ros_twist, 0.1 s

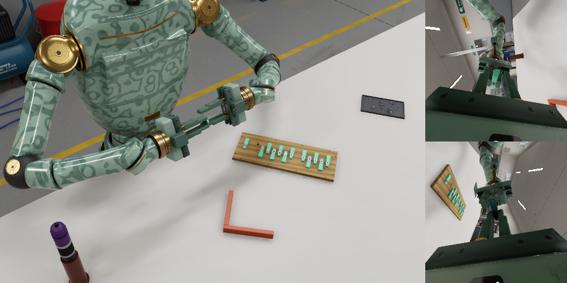R 460 -10 975, 0 100 0, -41 0 91, 11. L 433 14 964, -3 -100 -1, 41 -1 -91, 30. Base. Camera 1151 -513 1704, -58 45 -68, 61 79 1

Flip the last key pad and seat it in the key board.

right_twist: {linear: {x: 0.000, y: 0.000, z: 0.000}, angular: {x: 0.00, y: 0.00, z: 0.00}}
right_gripper: {position: 0.007}
left_twist: {linear: {x: 0.000, y: -0.013, z: 0.003}, angular: {x: 0.00, y: 0.00, z: 0.00}}
left_gripper: {position: 0.030}
cmd_vel: {linear: {x: 0.000, y: 0.000}, angular: {z: 0.00}}
